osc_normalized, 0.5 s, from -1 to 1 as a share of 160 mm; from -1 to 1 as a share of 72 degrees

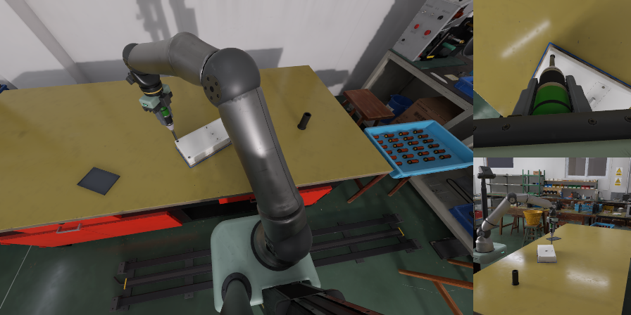R 530 341 198, -1 1 -100, 88 -48 -1, 37. Base. Camera 2 139 644, 55 -9 -83, -16 -99 0

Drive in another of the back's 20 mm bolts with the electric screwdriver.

[0.008, 0.001, -0.083, 0.000, 0.000, 0.000, 0.98, 0.000, 0.000, 0.000]
